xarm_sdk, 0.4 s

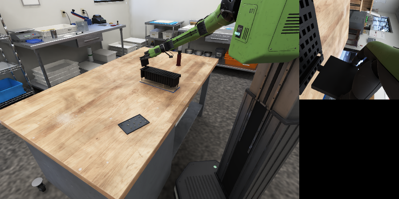R 408 -696 189, 68 -56 -47, 66 75 5, 48, tips 16 4 124, 15 91 126, 6 45 63, -10 43 56. Base. Camera 492 551 606, -8 -84 -54, -100 10 0
arm.set_servo_cartesian([408.1, -695.8, 189.3, 174.2, 61.7, 133.8])
arm.set_gripper_position(428)
arm.move_thumb(15.6, 4.4, 124.4)
arm.move_index(14.8, 90.9, 125.8)
arm.move_middle(6.4, 44.7, 63.3)
arm.move_ring(-10.4, 43.2, 55.7)
base.move(0.0, 0.0, 0.0)

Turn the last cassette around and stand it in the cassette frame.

arm.set_servo_cartesian([407.2, -694.9, 186.0, 175.0, 62.0, 135.0])
arm.set_gripper_position(294)
arm.move_thumb(17.1, 34.5, 121.4)
arm.move_index(17.1, 62.3, 123.9)
arm.move_middle(6.4, 44.7, 63.2)
arm.move_ring(-10.7, 42.4, 56.4)
